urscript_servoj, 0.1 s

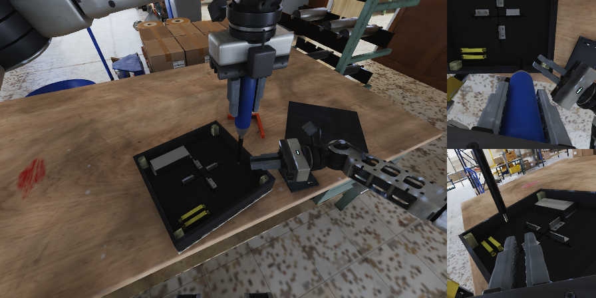R joints 32 47 -54 88 -37 57 -94, 421 -89 878, 1 99 -14, 100 -2 -8, 10. L joints 103 6 -83 84 -78 99 -80, 409 -44 1066, 0 0 -100, 34 -94 0, 31. Torso joints 402. Base. Head -1 48. Camera 119 -1 1273, 67 -1 -75, -1 -100 0
servoj([0.5630, 0.8226, -0.9398, 1.5322, -0.6533, 0.9882, -1.6465]) # right
rq_move(233) # right
servoj([1.7976, 0.1012, -1.4507, 1.4659, -1.3618, 1.7313, -1.3986]) # left
rq_move(183) # left
set_torso([0.402])
set_base([0.000, 0.000, 0.0000])
set_head([-0.0142, 0.8417])

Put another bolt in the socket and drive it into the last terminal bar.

servoj([0.6561, 0.8959, -1.0339, 1.5732, -0.7016, 0.9509, -1.3511]) # right
rq_move(232) # right
servoj([1.8189, 0.2311, -1.4378, 1.6736, -1.3093, 1.7304, -1.3144]) # left
rq_move(254) # left
set_base([0.000, 0.000, 0.0004])
